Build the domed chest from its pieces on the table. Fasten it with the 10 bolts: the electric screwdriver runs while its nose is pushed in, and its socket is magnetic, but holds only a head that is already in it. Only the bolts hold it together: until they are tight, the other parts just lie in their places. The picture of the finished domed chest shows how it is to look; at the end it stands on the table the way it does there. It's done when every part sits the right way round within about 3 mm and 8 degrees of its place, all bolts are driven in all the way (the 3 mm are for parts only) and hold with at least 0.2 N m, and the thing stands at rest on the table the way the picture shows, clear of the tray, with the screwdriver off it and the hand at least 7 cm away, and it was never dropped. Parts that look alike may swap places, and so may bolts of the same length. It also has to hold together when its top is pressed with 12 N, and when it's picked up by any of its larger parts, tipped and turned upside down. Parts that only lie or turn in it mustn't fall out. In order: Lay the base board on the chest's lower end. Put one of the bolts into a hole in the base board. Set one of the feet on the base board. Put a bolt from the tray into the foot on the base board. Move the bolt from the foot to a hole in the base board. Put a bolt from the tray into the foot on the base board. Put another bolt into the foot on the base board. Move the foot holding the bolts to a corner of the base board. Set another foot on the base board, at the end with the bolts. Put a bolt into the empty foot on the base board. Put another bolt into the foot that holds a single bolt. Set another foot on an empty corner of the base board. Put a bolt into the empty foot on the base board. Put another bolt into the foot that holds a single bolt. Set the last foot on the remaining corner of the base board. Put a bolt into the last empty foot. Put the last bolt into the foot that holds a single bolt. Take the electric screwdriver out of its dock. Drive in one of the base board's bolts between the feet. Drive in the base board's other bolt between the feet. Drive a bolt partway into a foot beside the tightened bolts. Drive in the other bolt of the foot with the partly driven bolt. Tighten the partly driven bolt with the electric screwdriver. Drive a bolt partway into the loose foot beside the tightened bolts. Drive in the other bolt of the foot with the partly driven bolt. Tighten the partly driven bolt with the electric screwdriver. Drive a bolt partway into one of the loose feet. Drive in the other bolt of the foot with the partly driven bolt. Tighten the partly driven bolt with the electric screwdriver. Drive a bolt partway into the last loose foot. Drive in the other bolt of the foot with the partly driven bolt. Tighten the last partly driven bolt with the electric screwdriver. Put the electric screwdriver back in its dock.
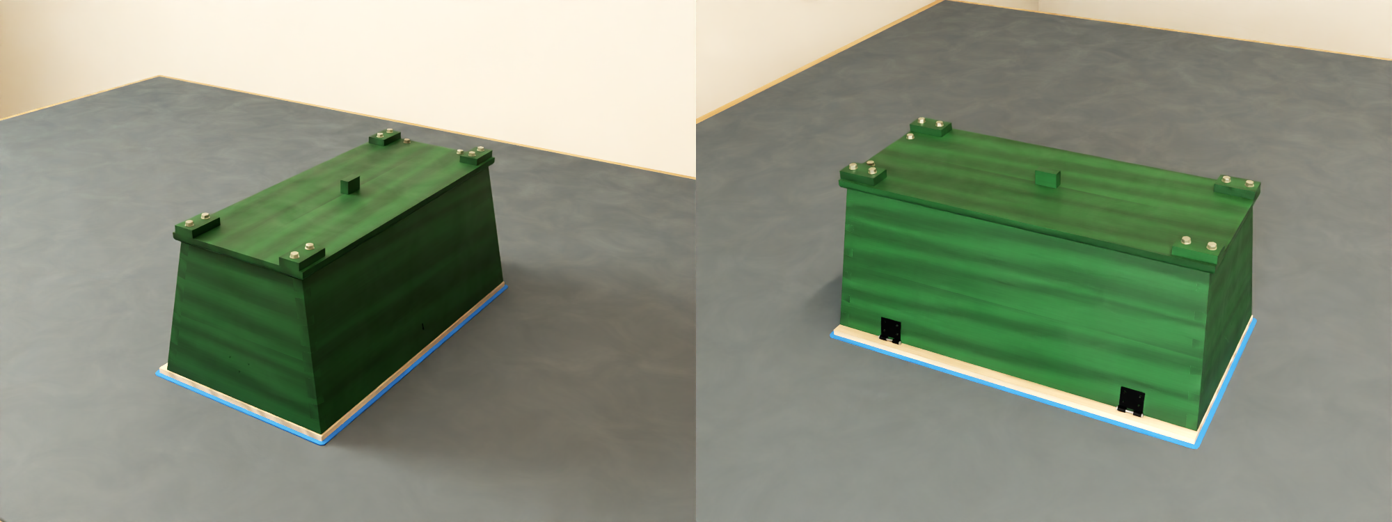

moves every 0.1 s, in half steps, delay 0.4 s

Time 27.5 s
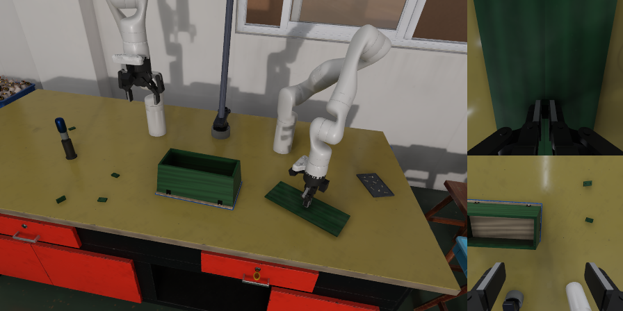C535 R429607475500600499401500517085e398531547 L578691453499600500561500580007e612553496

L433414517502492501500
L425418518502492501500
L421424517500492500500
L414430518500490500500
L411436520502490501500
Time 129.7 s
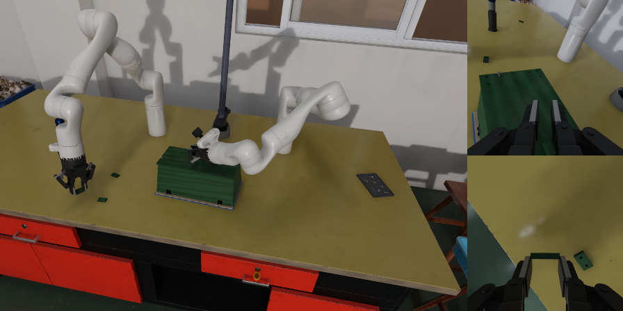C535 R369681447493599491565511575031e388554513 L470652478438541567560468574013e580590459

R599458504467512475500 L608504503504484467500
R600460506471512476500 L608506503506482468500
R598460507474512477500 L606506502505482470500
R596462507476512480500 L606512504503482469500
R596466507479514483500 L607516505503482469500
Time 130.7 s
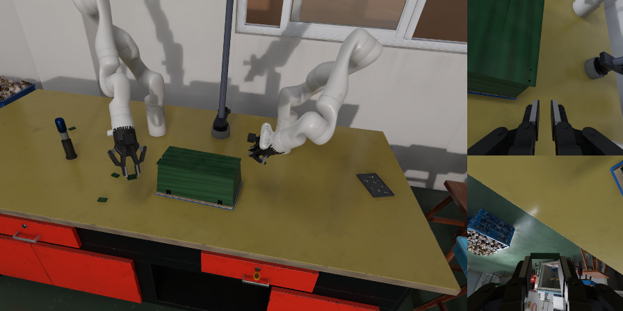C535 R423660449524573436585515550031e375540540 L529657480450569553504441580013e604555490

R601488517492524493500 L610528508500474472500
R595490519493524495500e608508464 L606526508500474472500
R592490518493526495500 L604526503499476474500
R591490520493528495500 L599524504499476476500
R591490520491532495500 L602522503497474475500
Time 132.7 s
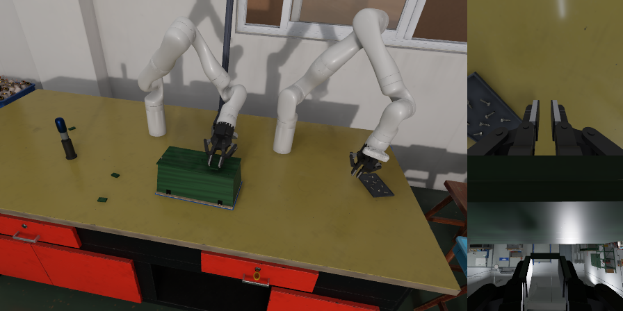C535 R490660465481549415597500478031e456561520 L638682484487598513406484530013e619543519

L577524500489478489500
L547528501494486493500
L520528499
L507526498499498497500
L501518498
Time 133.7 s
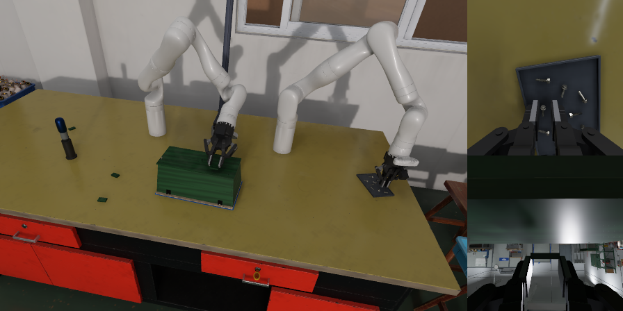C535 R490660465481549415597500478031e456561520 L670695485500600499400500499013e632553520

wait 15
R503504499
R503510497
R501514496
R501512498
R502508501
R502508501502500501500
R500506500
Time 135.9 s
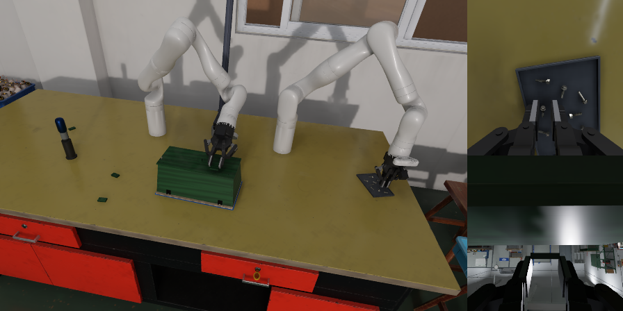C535 R490661465480550415597500478031e456562520 L670694485500600499400500499013e632553519

R500506500
hold
hold
hold
hold
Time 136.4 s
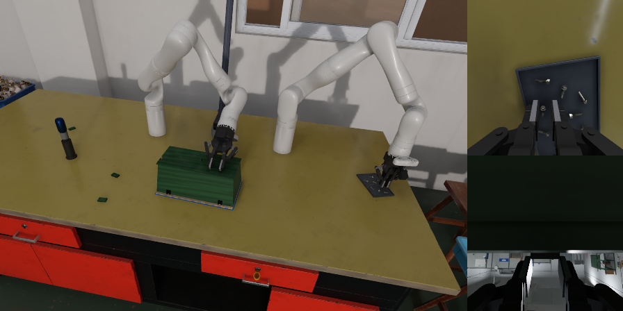C535 R491663465480550416597500477031e457563519 L670694485500600499400500499013e632553519

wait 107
L501504503500506500500
L500508504500512500500
L500510504500510500500
L500510500
L502510501
L499510502
L500508500
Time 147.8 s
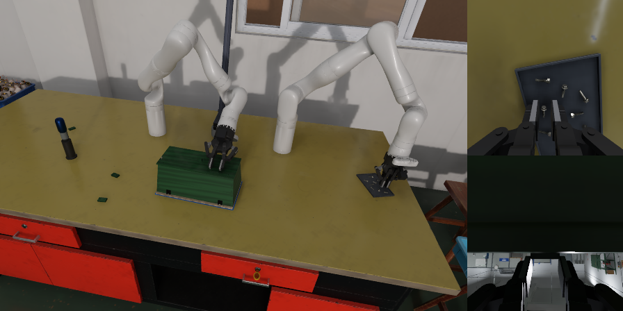C535 R491663465480550415597500477031e458563519 L670695485500600499400500503013e633553520

hold
L502502501
L502502501500500500487
hold
hold
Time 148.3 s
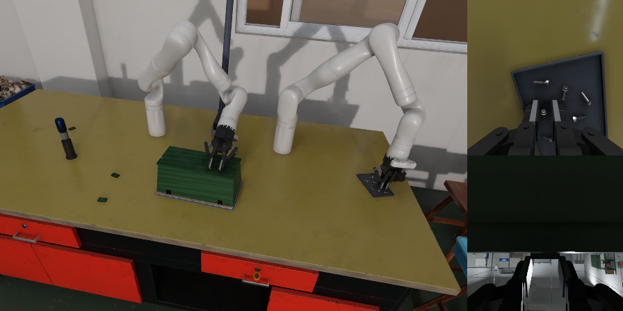C535 R491663465480550415597500477031e458563519 L670698485500600499400500505013e634554519

hold
hold
hold
hold
hold
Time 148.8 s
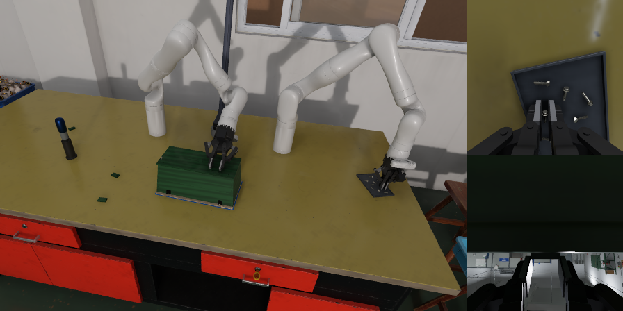C535 R491663465480550415597500477031e458563519 L670698485500600499400500505006e634554519

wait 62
R500502500
R500500500500500500515
R500500500500500500509
hold
hold
hold
hold
R498490499501500498500e488494498 L497490501
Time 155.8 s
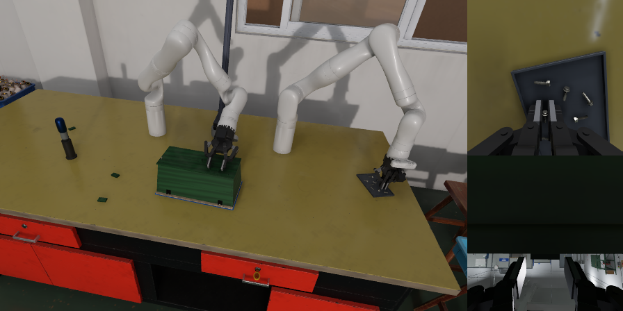C535 R491663465480550416597501478046e458563519 L670698486500600499400500505006e634554519

R497474501501498496500 L493472502499502502500
R490462498503494486500 L474456496500508504500
R481466499509486471500 L441454492502518511500
R468472494513482460500 L411460487502524516500
R468478500516478459500e349434513 L400464487504528519500
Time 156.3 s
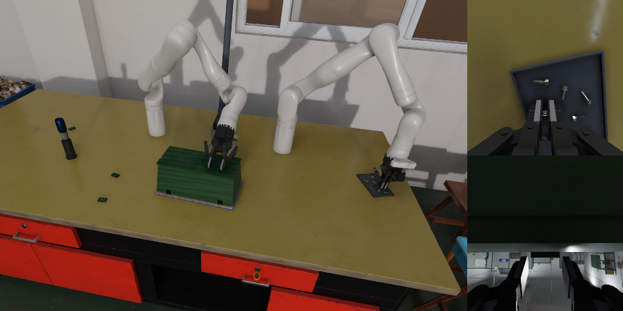C535 R490661464481550416598499478040e455562519 L670695486499600499400499506006e633553520

R464482504515478461500 L394470485503528520500
R462484505514478463500 L394472481500528522500
R459486506515480465500 L394472481500530522500
R457488507514482469500 L397470484498530521500
R457490507515484472500 L394470487498528523500
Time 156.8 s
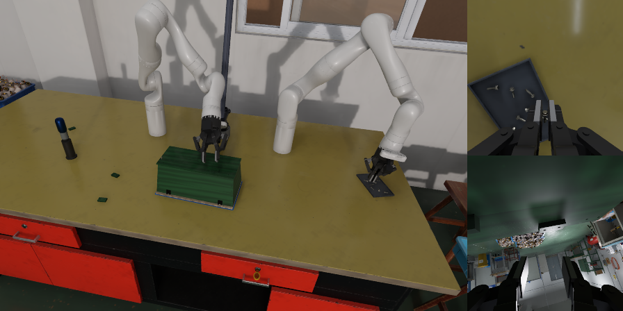C535 R485654464507559420596474490040e432549521 L651686483488599502404488524006e627547523

R456490509514486473500 L392472486497528525500
R451490511516486476500e370508527 L391472484495530524500e501500503
R443492515516488480500 L388472485495530524500
R436492516517488483500 L387470487493528525500
R435492520516490485500 L385470486493528525500
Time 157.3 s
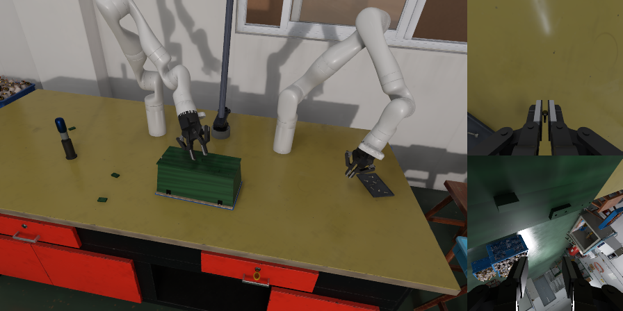C535 R475651465535562430586449499040e399541528 L623678479471596506417472548006e623544524

R431494519517492489500 L387470489491526524500
R435496518517494496500 L388472489491526524500
R436494516516496502500 L393476489490524526500
R437492519517496506500 L392478485490524526500
R435492520518496509500 L393478483488524525500
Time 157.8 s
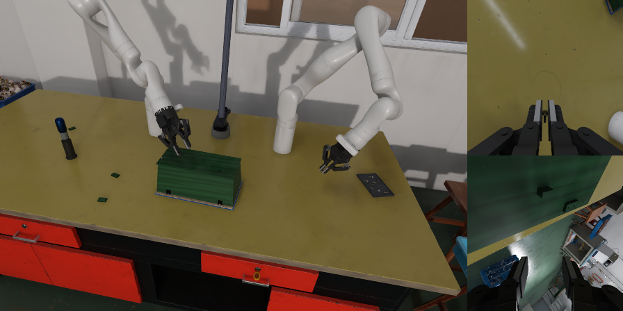C535 R459648470551565443578437498040e371541540 L593670476455588511440460569006e622544523

R431494525518498513500 L395478483486524525500
R425496529520500516500 L397480484486522525500
R416496530522500521500 L396480486486520525500
R407498531522500526500 L395478488484520524500
R402498533525500531500 L394478485484520526500
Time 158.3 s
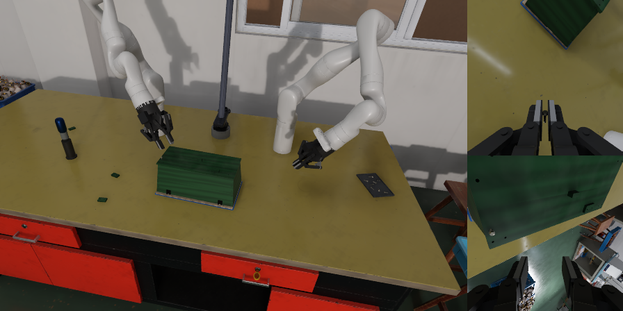C535 R443647475550574455581441492040e371534558 L564664472440578515466458584006e623546518

R395500535528502534500 L392476485483520528500
R386500536528502534500 L391476482481518527500
R381502538530500535500 L389478483479518526500
R386502536528500532500e488506476 L386482484479518526500
R394502532530500529500 L385486482480516529500
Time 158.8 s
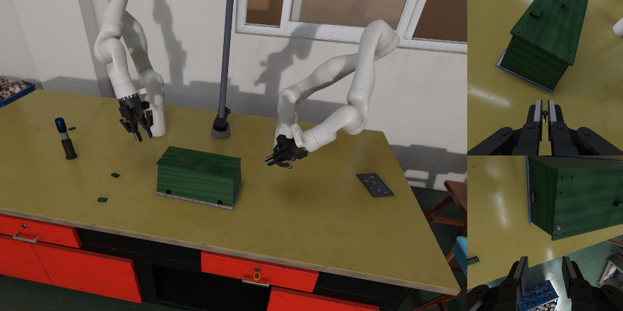C535 R417646485529592473592465481040e390527570 L534657468426564519495466594006e627556506

R409504525526500523500 L385488482479514528500
R431504519519498518500 L389492483479514528500
R460502510511498511500 L408500488481510523500
L433510490487506518500
L460516491491502512500
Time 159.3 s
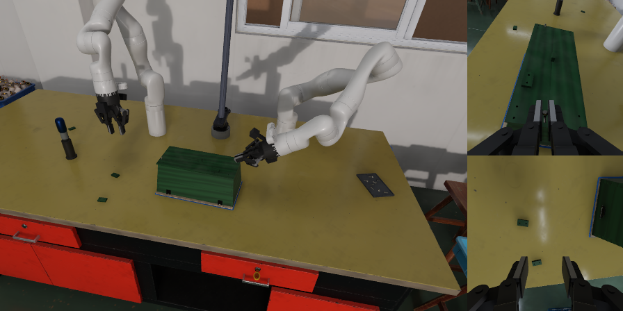C535 R391646493507600494597492477040e389527567 L507652465416550522515483597006e626567492

L478520496
L492518499
L496514500
L498508499
hold
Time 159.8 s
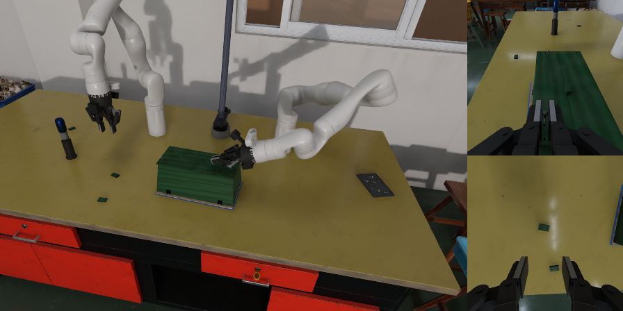C535 R384646495501600500597499477040e387528564 L489653463411539523524498597006e623585477

hold
hold
hold
hold
hold
hold
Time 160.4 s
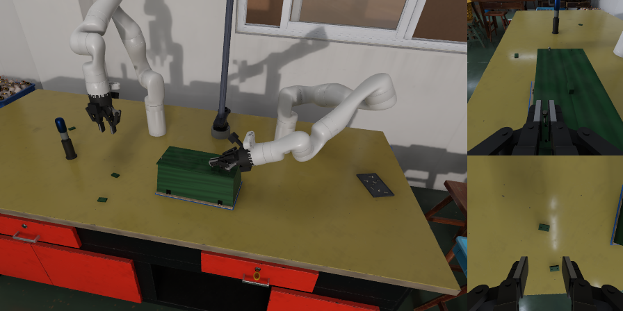C535 R384646495500600500597500477040e387528563 L488656463411540522524498597006e623588475

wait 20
L502502501
L501506503
L501510503
L499510502
L500508500
L500506500
L501506498
hold
L500504500
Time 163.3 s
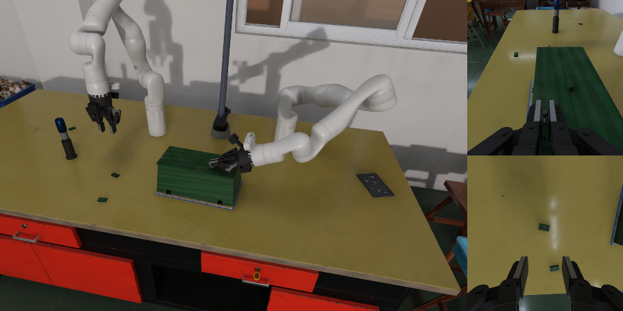C535 R384646495500600500597500477040e387528563 L488657463411540522523498597006e623589474

L499502502
L497502501
L497502503
L499502502504500506500
L503502499510500512500
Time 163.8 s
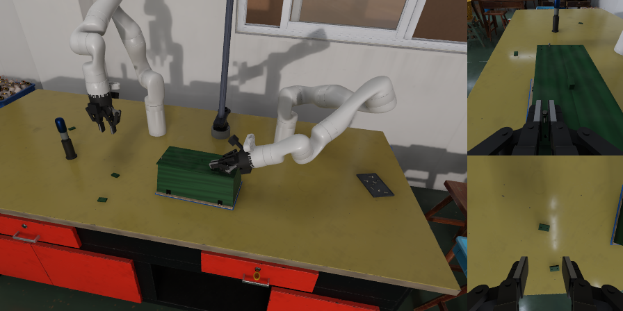C535 R384646495500600500597500477040e387528563 L488659463411540522524498597006e623590474

L507504494511500517500
L505504498508500518500
L504504500504500517500
L503502499503500514500
L501502498502500511500
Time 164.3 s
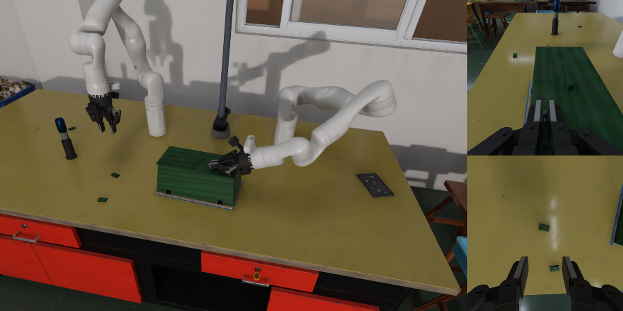C535 R384646495500600500597500477040e387528563 L488659463409535523523496597006e625595473

L500504500502500507500
hold
L500500500502500501500
hold
hold
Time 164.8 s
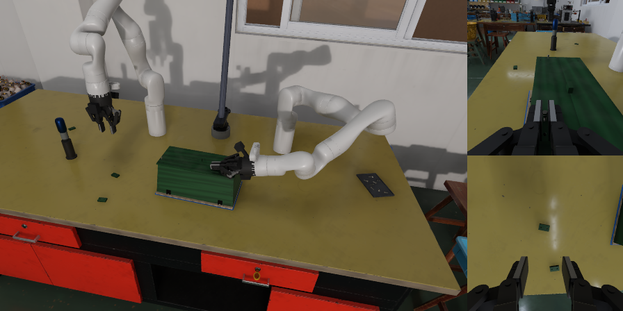C535 R384646495500600500597500477040e387528563 L489660463406522525524495597006e631610472

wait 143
L500500500500500500514
L500500500500500500505
hold
hold
hold
hold
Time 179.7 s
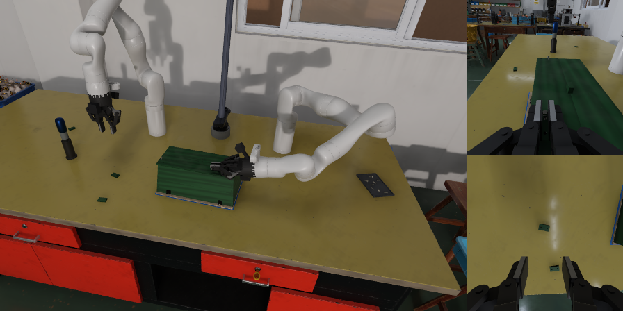C535 R384646495500600500597500477040e387528563 L489660463405520525524495597006e631612472

R505500498 L503496499
R524498492 L511480500501500498500
R551494485 L529468503505498493500
R577492478 L560470510517494483505
R594492472500502500500 L588480516530490473500
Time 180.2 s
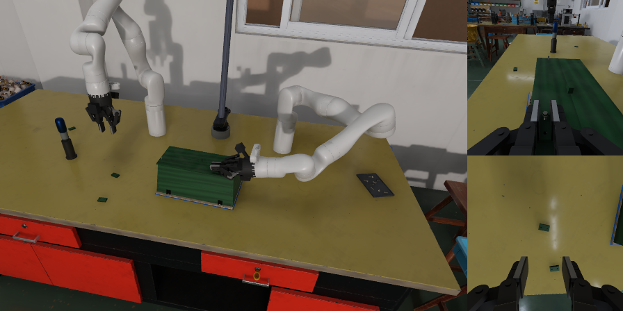C535 R384646495500600500597500477040e387528563 L489660463405520525524495597011e631612472

R604494469 L604488518534486466500
R606496468500502500477 L607494522538484463500
R610496469 L611504523538482463497
R611498467e520516443 L613512524536480462500
R609502467 L612520526536478462500
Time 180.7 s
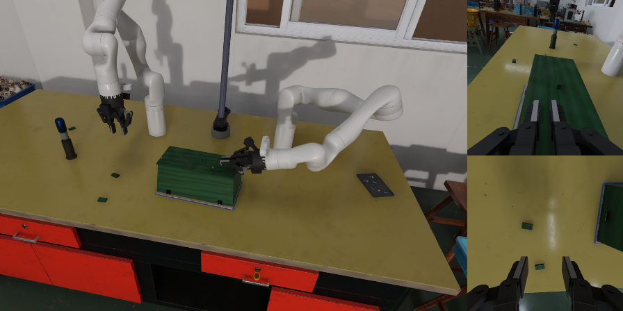C535 R399645490501600500597499477040e389529559 L500654464407528524519481596012e636595481

R609506467500502500500 L613526524535476464500
R609508467 L615532523533476463500
R611510467 L616532521531474463500
R612512466 L612530519531472465500
R611512467 L612528521529468464500
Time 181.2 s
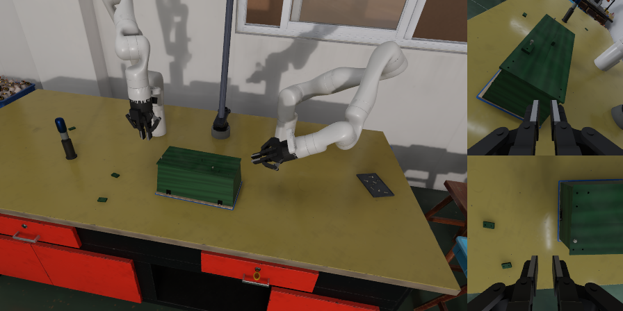C535 R430645481501600501597500476017e397533542 L532657470417552520487447584013e634563505

R607514466498502499500e558538439 L611528523527466463500
R603516466 L613526524526466465500
R609518467 L613528524524464466500
R605520467 L614526520522462465500
R597522471500502500500 L614526520522462465500
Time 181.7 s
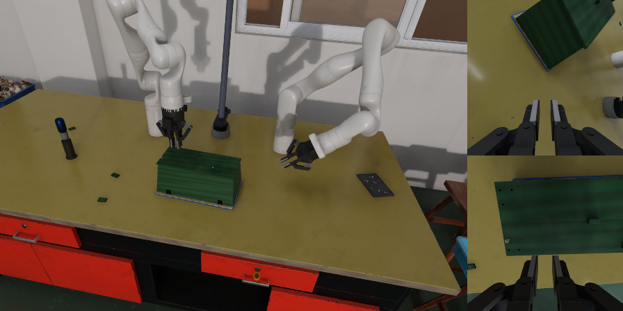C535 R456647473501600501597500475017e408540529 L558664475429569517453437561013e628551515

R574524475 L614524520519460467500
R542524486 L612526521517458468500
R513522494 L614526522515458467500
R501516498 L614528522513458466500
R501512503 L615530523510456468500
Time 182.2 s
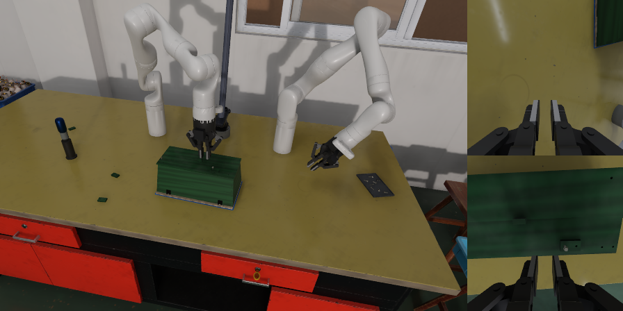C535 R483652465501600501596500473017e426552515 L588672481447584512420446526013e620543522

L612532526508454469500
L613532524505454470500
L612532521503454469500
L612532519503454471500
L609528518500456472500
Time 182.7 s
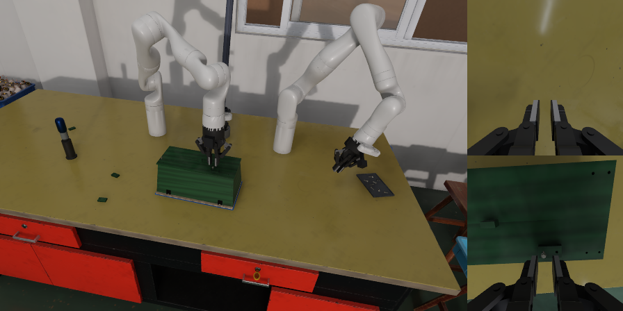C535 R489657464501600501596500473017e431556512 L618679487468595507406469486013e617541524

L598528518499460474500
L570528514497470480500
L540530509498482489500
L516532502
L506530500
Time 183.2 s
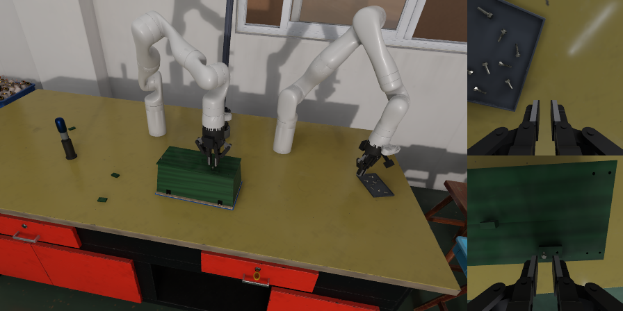C535 R488657464501600501596499473017e431556512 L648686493490600501416492447013e619542522

hold
L498506499499500497500
hold
hold
hold
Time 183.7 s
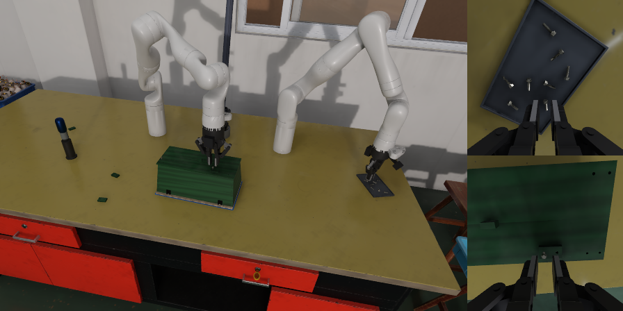C535 R488657464501600500596499473017e431556513 L659694495499600499424499435013e623547519

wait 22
R500502500
R500506500
R500510500
R499512502
R499510502
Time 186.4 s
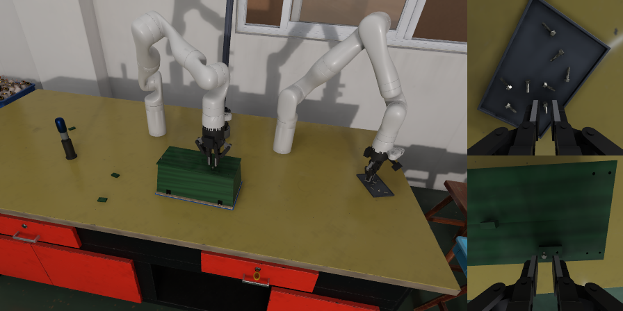C535 R488657464501600500596499473017e431556512 L658695495500600499424499435013e623546519

R500510500
R500508500
R500510500
R501506498
hold
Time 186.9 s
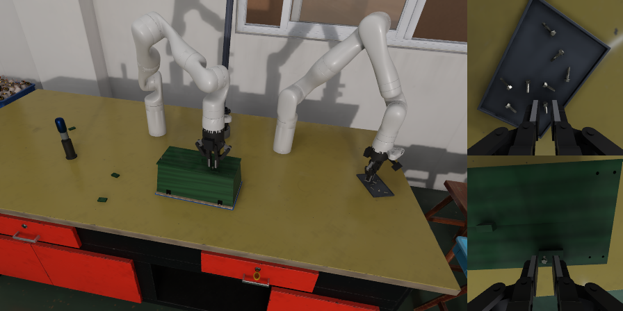C535 R488659464501600501596499473017e431556512 L658695495500600499424499435013e623546519

R500500500
R500500500500500500483
hold
hold
hold
hold
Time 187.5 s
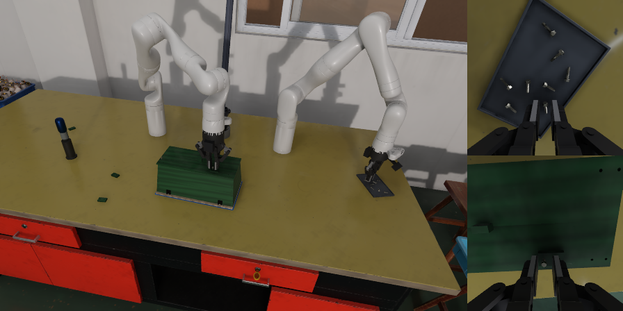C535 R488661464501600501596499473017e431557511 L658695495500600499424499435013e623546519

hold
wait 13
R499502502501500498500
R497500501503500497500
R497498501e488504491
R498494499
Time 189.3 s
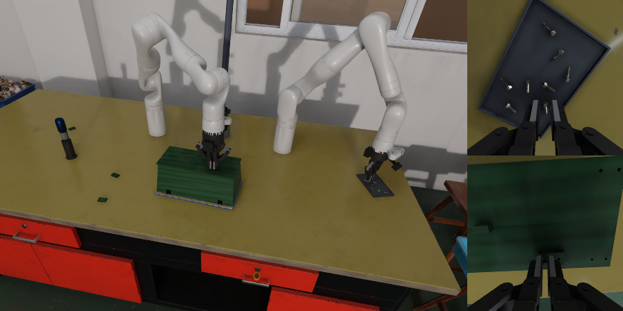C535 R488661464501600501596500473005e431557511 L658695495500600499424499435013e623546519

R500490500
R498488499
R500486500
R500488500
R500492500
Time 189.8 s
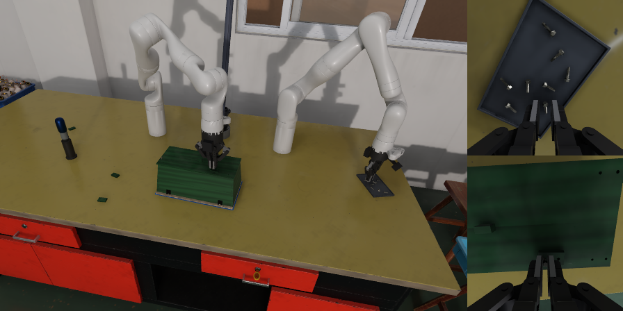C535 R488660464502600502596499473005e429557511 L658695495500600499424499435013e623546519

hold
hold
hold
hold
hold
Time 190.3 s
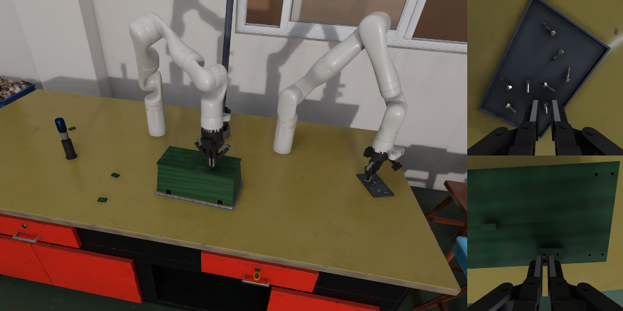C535 R488658464502600502596499473005e429556511 L658695495500600499424499435013e623546519

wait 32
R497496501
R491484507498500499500
R474474518494498498500
R449472534490498498500
R426480549488498498500
R417482554486498497500
R414488557486498497500
R413496559486498497500
R413504561486498497500e442452596
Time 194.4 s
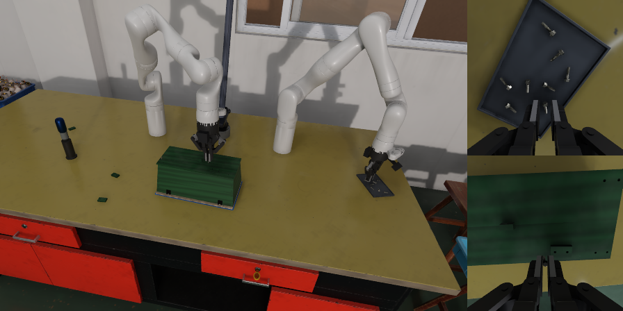C535 R482654468502600498597497474005e424550517 L658695495500600499424499435013e623546519

R411508560486496497500
R413514559488496498500
R418520557488498498500
R435522548490498498500
R459520529492500499500
